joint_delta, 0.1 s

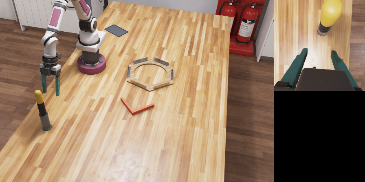R joints 93 23 107 -10 40 -10, -20 -444 169, -1 -28 -96, -100 6 -1, 56. Camera 603 -1361 1107, -17 73 -66, 97 25 2

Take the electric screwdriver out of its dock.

R512579404489512490500
